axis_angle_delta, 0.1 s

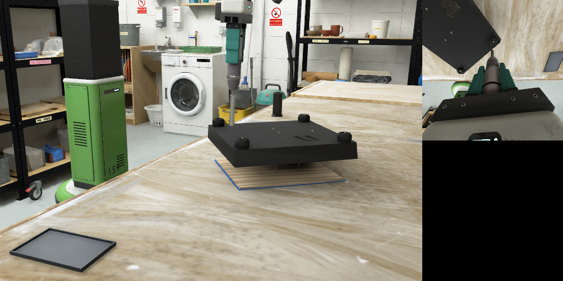R 695 -412 306, -4 -1 -100, 18 -98 0, 31. Base. Camera 1099 -1311 375, -44 86 -26, 89 46 0

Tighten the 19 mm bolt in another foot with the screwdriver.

position: 0.6 -1.0 -0.7; rotation: 0.02 -0.36 0.93 4.5; gripper: 0.0
